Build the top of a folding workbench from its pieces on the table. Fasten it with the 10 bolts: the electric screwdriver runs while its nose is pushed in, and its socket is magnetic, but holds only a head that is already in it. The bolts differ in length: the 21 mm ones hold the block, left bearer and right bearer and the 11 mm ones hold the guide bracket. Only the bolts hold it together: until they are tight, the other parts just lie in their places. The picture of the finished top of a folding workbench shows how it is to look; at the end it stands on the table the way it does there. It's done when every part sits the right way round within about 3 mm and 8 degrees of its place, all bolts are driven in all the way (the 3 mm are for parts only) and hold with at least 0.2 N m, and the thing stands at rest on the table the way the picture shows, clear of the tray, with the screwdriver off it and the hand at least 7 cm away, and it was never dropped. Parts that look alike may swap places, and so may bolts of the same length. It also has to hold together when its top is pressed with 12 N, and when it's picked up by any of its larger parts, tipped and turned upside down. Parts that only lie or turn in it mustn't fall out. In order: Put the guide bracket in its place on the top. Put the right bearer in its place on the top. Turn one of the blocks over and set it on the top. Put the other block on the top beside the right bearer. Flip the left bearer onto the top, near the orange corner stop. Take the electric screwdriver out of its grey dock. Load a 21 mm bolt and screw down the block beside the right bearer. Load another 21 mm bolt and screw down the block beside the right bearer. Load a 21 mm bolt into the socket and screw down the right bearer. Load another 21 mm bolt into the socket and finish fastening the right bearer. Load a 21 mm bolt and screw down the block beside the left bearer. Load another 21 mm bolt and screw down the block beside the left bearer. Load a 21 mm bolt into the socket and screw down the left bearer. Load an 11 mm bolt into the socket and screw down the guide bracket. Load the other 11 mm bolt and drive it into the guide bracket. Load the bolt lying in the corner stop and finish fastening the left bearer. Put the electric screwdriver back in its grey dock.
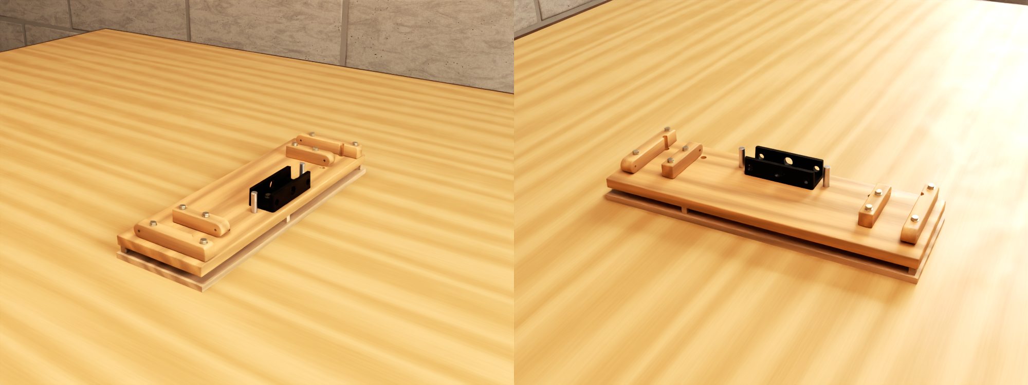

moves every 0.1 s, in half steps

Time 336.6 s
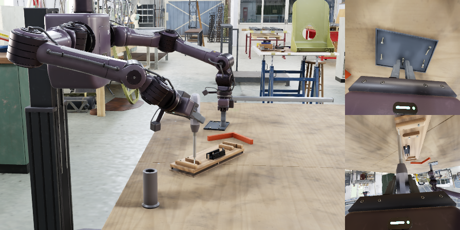C513 R520582587561553560430500571029e403522543 L557626742499600500518500598013e491531764

hold
L497504501500500500494
hold
hold
hold
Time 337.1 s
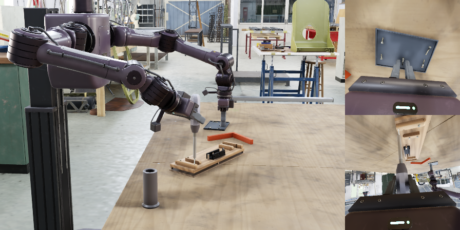C513 R520582587560553560430500571029e403522543 L557626742499600500518500598013e491531763

hold
hold
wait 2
R497498501
R497500501
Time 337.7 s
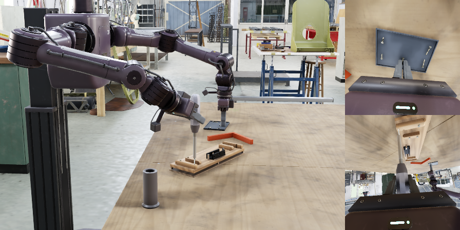C513 R520582587560553560430500571029e403522543 L557626741499600500518500598003e491531763

hold
R499500502
R499500502
hold
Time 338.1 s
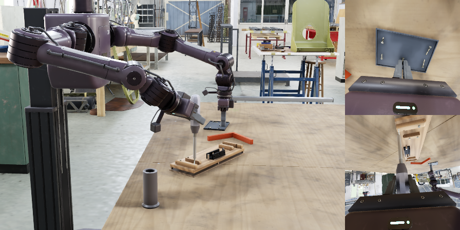C513 R520582587560553560430500571029e403522543 L557626741499600500518500598003e491531763

hold
hold
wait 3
R499496502 L492504504
R499492504 L490504505
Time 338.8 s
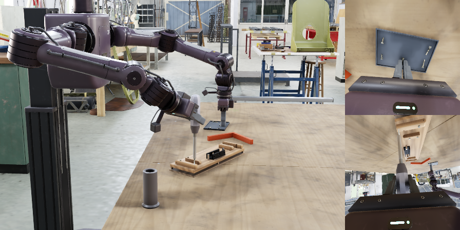C513 R520582587560553560430500571029e403522543 L557626742500600500518500598003e491531764

L488504505
R497494503 L486504504
L488504505
hold
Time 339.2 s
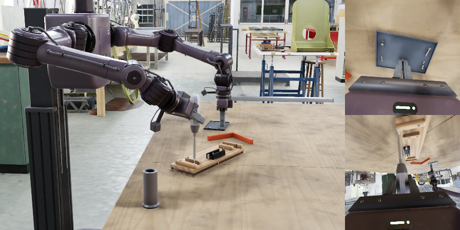C513 R520582587560553560430500571029e403522543 L556626742500600500518500598003e490531765

R499498502
L495504503500500500495
hold
hold
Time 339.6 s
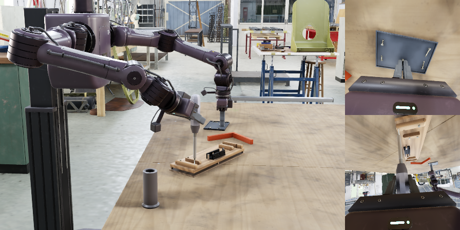C513 R520582587560553560430500571029e403522543 L556626742500600500518500598003e490531766

hold
R497498501
R497500501
R497500503
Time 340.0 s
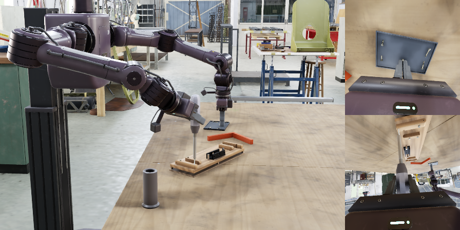C513 R520582587560553560430500571029e403522543 L555626742500600500518500598002e490531766

hold
hold
hold
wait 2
R499496502
